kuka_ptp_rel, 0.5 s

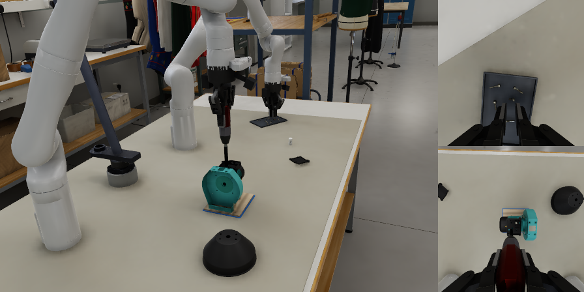R joints 34 27 -18 82 8 73 -52, 391 14 264, 0 0 -100, 2 -100 0, 30. L joints -53 40 7 103 -7 37 3, 309 716 46, 0 0 -100, 87 -49 0, 14. Camera 821 -890 605, -41 82 -39, 90 42 -6

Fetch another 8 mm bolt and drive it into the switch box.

R: GRIP(0.2)
L: PTP_REL {A1 0.10, A2 -1.10, A3 0.19, A4 -0.19, A5 0.13, A6 1.14, A7 -0.12}
